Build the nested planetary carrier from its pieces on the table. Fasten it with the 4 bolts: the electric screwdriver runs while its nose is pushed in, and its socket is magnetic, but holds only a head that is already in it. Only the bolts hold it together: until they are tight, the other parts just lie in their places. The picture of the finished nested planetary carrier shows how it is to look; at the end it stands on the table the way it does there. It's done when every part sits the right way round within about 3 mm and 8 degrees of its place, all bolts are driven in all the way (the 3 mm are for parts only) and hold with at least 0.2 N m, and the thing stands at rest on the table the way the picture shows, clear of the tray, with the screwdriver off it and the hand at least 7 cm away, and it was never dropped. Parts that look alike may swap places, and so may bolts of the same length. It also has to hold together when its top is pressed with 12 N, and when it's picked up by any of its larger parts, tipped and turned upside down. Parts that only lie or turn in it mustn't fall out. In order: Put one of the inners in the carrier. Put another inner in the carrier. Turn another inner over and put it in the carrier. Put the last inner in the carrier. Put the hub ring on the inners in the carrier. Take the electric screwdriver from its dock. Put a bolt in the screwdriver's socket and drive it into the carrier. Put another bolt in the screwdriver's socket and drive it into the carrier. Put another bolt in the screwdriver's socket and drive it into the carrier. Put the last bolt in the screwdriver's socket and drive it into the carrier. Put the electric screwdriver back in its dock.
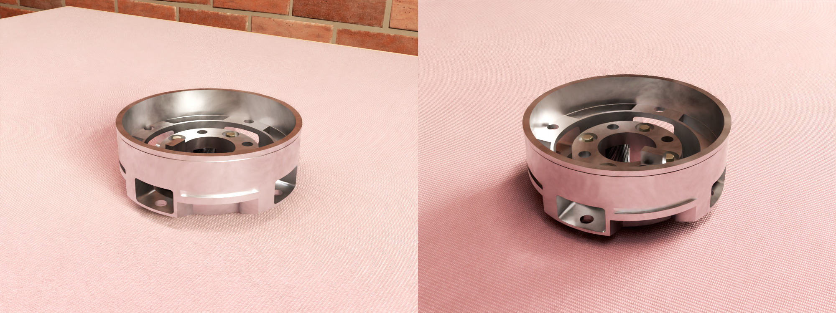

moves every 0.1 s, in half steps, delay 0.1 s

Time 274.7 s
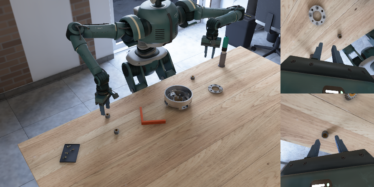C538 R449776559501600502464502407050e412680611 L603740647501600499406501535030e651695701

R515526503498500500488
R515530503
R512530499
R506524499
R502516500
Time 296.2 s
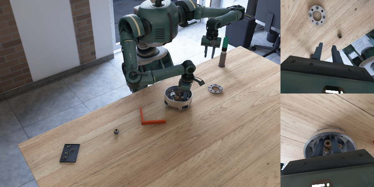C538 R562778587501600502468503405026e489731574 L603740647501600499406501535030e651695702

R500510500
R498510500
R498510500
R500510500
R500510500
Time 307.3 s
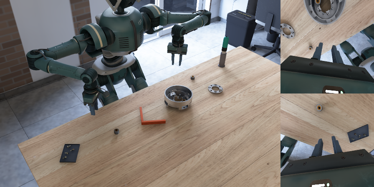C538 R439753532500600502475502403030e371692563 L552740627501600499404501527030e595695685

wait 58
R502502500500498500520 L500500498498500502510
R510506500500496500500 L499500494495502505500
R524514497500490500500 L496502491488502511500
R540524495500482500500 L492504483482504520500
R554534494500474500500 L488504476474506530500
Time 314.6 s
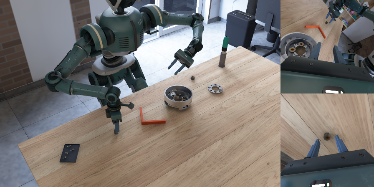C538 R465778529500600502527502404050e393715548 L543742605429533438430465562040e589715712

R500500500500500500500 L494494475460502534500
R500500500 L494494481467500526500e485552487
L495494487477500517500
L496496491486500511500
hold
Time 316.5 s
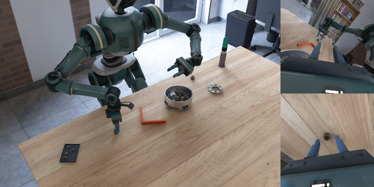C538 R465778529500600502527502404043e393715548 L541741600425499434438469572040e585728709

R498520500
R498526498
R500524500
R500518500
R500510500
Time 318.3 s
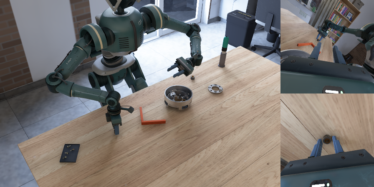C538 R465784528500600502527502404027e393717548 L541741600425499434438469572040e585728709

hold
hold
hold
hold
R500500500500500500490
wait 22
R500498500
R500494500
R502486502
R508474506502500498500
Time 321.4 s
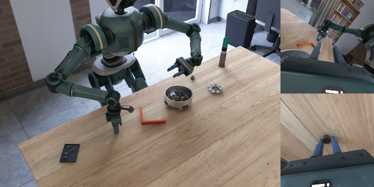C538 R465782529500600502527502404026e393716548 L541741600425499434438469572040e585728709

R515462513506500492500
R526452523513498485500
R539446536519498477500
R552442548524498470500
R562438558528498463500
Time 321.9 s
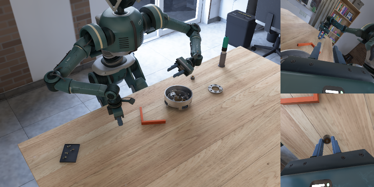C538 R473770536516598515529510405026e392714548 L541741600425499434438469572040e585728709

R568440565532498460500
R573444568534498459500e498498500
R575448567535498457500
R575452569535498455500
R578460571533498456500
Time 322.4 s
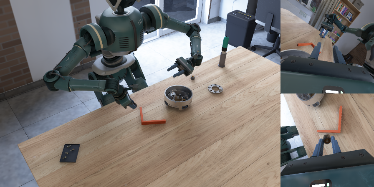C538 R493755554548577543537526411026e392715548 L541741600425499434438469572040e585728709

R578464573533498458500
R578464573533498458500
R578464574533498456500
R578464573531500456500
R576466571531500458500
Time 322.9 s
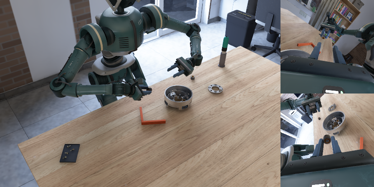C538 R513746574570537561551534421026e399728550 L541741600425499434438469572040e585728709

R572468566530500460500
R569474562527500465500
R562478556520500473500
R552484548514500480500
R541490536508500488500
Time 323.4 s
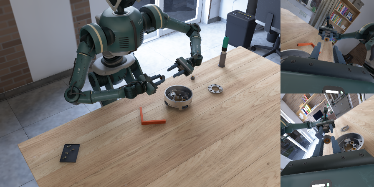C538 R531738590575503566561535429026e413746557 L541741600425499434438469572040e585727709

R531496528
R520500516
R510500510500500500500
hold
hold
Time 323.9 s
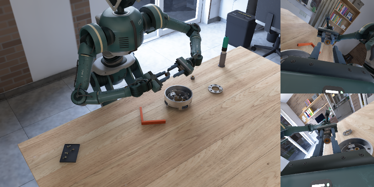C538 R536738594575500566562534429026e418749558 L541741600425499434438469572040e585728709

hold
R500500500
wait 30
L495500497
L488498492
L482498486
L480498482
L480500486
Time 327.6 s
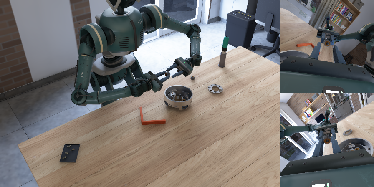C538 R535738594575500566562534429026e418748558 L539741598425499434438469572040e585728707

L487500489
L492500494
hold
hold
hold
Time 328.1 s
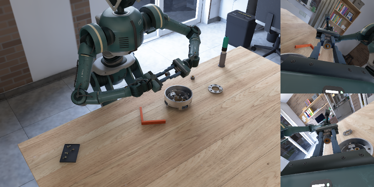C538 R535738594575500566562534429026e418748558 L536741596425499434438469572040e585730705

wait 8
L500500500500502500478
hold
hold
hold
hold
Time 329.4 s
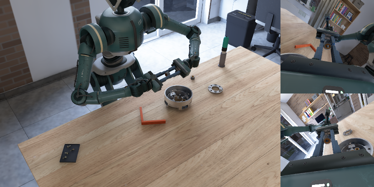C538 R535738594575500566562534429026e418748558 L536741596424499435438469572026e585730704

hold
hold
L500500500500500500490
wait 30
R500500500500500500515
R500500500500500500510
hold
hold
R498500498 L502500502
R493500495 L503500503
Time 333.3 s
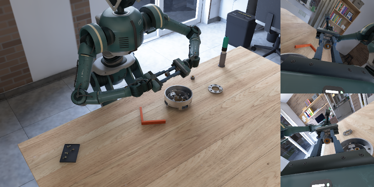C538 R535738594575500566562534429036e418748558 L536741596424499435438469572026e585730705

R485500487 L507500505502500498500
R472500478498500502500 L510502506505500495500
R455502465494500508475 L514506507510500490500
R440502454490500510500 L518512506517500484500
R428502445485500516500 L524516505523500476500
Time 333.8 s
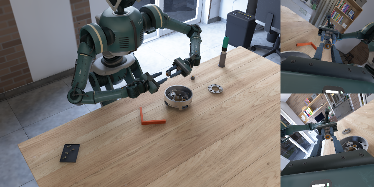C538 R528738588575505566560534428029e409743556 L539742597424507435436468570026e587725706

R420504438482500519500 L527520502530498469500
R415504433480498521500 L527524500537498463500
R413506432481498523500 L527528500540498460500
R411510432479498523500 L527532502542498460500
R414516436479500523500 L525532502540496460500
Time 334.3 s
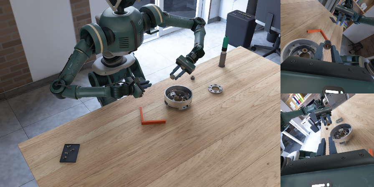C538 R506740571572529563555532423011e390725553 L546747598434548443426469560026e592711701

R414522436477500526500 L525532502540496458500
R413528434477498526500 L521534503541496456500
R413532434479498523500 L522536505541494456500
R412536436479498523500 L522536507541494454500
R412536438479498525500 L520534508539494456500e501468422
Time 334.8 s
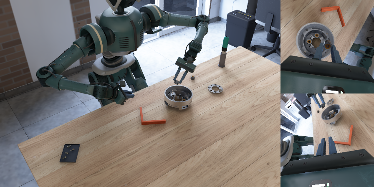C538 R483747553563556555549527417011e379708556 L552755600462586466414481547026e595703685

R411534434479498525500e478450513 L520532508538494459500
R411534432479498523500 L520526506532494462500e491478426
R409536433477498524500 L515520505527496467500
R410538436479498525500 L510518506521498477500
R411532432477498526500 L507506503513498485500
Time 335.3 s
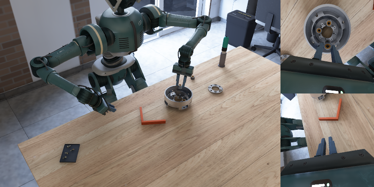C538 R459756536547577542545520413011e374698560 L557761601496600494408498539026e593698667

R413536434479498525500 L503506503508498490500
R411536432479498525500
R411534432479500525500 L500500500
R413532434477498526500
R416534435479498523500
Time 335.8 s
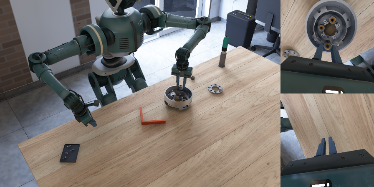C538 R436765517528592526542513410011e373695560 L558762602502600499408502538026e592697665

R418538437479498523500
R423542442481500523500
R428544445481498523500
R438542453484498520500
R450538462485498516500
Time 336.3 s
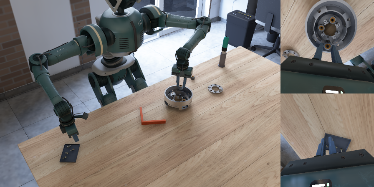C538 R415775501508599509542505410011e374698560 L558762602502600499408502538026e592697665

R465530473488500511500
R475520481492500508500
R487510489
R495504495498500502500
hold
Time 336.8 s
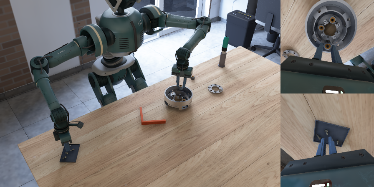C538 R408781496500600502542502409011e374700559 L558762602501600499408502538026e592697665

hold
hold
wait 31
L500504500
L498512500
L498524500500502502500
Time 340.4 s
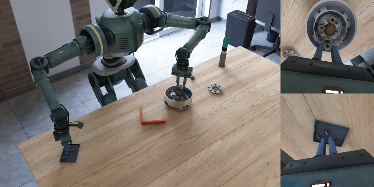C538 R407781496500600502542502409011e374701559 L557763602501600499408502538026e592698665

L498538500
L500544502
L500536502
L500522500
L498510500
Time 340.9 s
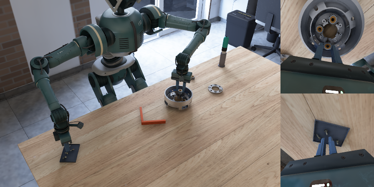C538 R407781496500600502542502409011e374701559 L557772602501600499408501539026e592702664

hold
L500500500
hold
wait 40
L500504500500498500500
L500506500
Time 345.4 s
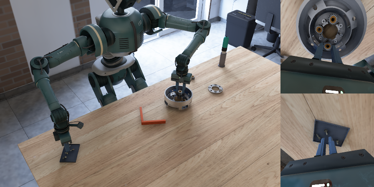C538 R407781496500600502542502409011e374701559 L557773602501600499408501539026e592703664

L500506500500498500500
L500506500500498500500
L500506500500496500500
L500506500
L500504500500498500500
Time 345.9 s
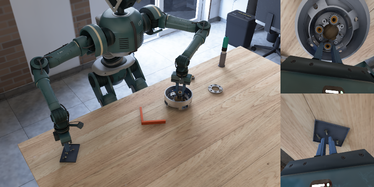C538 R407781496500600502542502409011e374701559 L557774602501600499407501537026e592704664

L500506500500498500500
L500506500
L500504500500498500500
hold
hold
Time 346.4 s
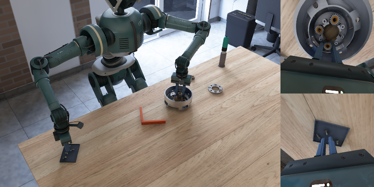C538 R407781496500600502542502409011e374701559 L557776602501600499406501535026e592704664

hold
hold
Le498530511
hold
hold
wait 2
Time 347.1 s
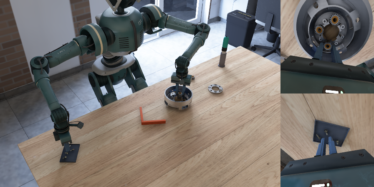C538 R408781496500600502542502409011e375700559 L557776602501600499406501535026e591708665

R500498500 L500500500
L498504500
L500506500
L500508500
L500510500
L500512500
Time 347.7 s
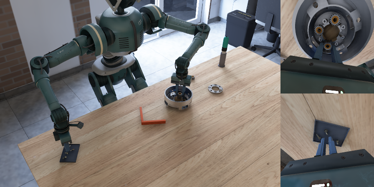C538 R408781496500600502542502409011e374700559 L557777602501600499406501535026e591709665

L500510500
L500510500
L500510500
L500510500
L500506500
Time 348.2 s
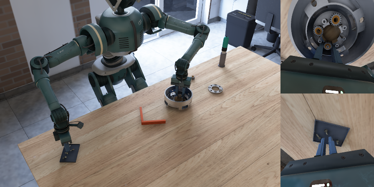C538 R408781496500600502542502409011e374700559 L557780602501600499406501535026e591710665

L500504500
hold
L500500500
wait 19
L500500500500500500515
L500500500500500500504
hold
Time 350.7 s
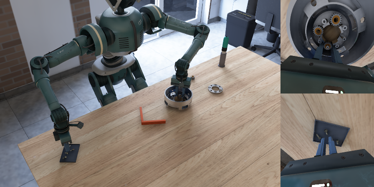C538 R407781496500600502542502409011e374700559 L557780602501600499406501535031e591710665

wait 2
L500498500
L500492500
L500480500
L500466500
L503452505500496500500
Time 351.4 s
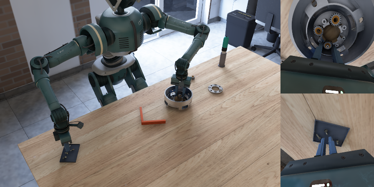C538 R408781496500600502542502409011e374700559 L557777602501600499406501535030e591709665

L507444511500490500520
L512444524500480500500
L517452537500470500500
L526466553500458500500
L535482566500446500500
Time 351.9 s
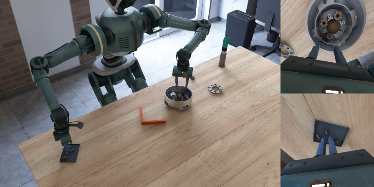C538 R407781496500600502542502409011e374700559 L559765607501600499402501522050e593704671

L540492575500440500500
L539498579500438500500
L539502579500436500500
L538506577500436500500
L538514576502436502500
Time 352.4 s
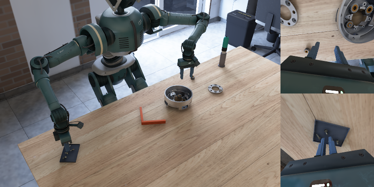C538 R408781496500600502542502409011e375700559 L568762627502600499405501469050e595702695

L535524574502436502500
L532534569500438500500
L531542565500438498500
L527542557502446500500
L521536547502456500500
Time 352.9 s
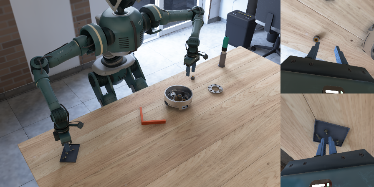C538 R408781496500600502542502409011e374700559 L576771647502600500442501418050e588701719

L516526533500468500500
L511516520500480500500
L507508511500490500500
hold
hold
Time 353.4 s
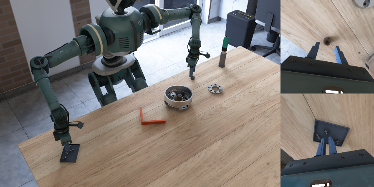C538 R408781496500600502542502409011e374700559 L579776653502600501461501408050e586701724

L500500500500500500500
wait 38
L500500500500500500488
L500504498
L500510498
L500520500
L500526500
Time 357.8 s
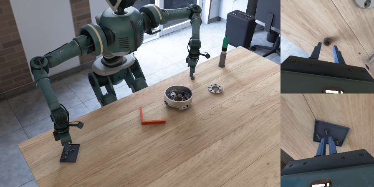C538 R407781496500600502542502409011e374700559 L579776653502600501461501408038e586701723

L498524500
L498518500
hold
hold
hold
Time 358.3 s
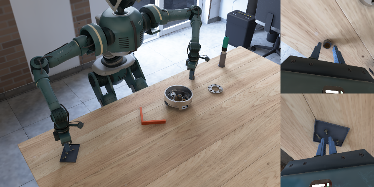C538 R408781496500600502542502409011e374700559 L579782653501600501461501408038e586703722

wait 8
L500500500500500500480
hold
hold
hold
hold
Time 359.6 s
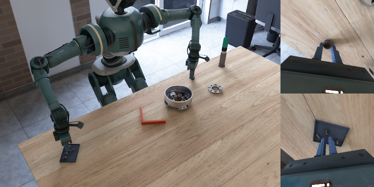C538 R408781496500600502542502409011e374700559 L579781653502600501461501408026e586703722

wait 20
L500494500
L500484498
L497470495
L491458488
L482444475e510488481
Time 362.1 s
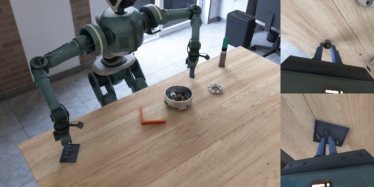C538 R408781496500600502542502409011e374700559 L578776652502600501461501408026e586702723

L475438461
L465438444
L454446434
L448460426
L445474420500500502500
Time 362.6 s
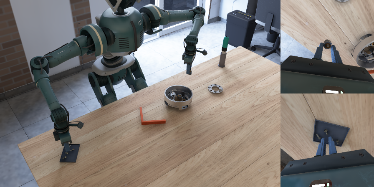C538 R407781496500600502542502409011e374700559 L568761637502600501461501408026e593701707

L442488415
L441498413
L439504411500500500500
L441504413e490506385
L442502415
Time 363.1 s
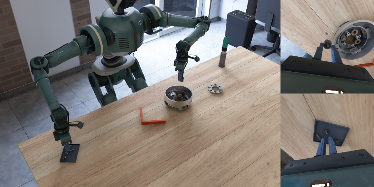C538 R408781496500600502542502409011e374700559 L554760616501600502461502408026e595703682

L445502418
L452502431
L463502447
L475502463
L484502477
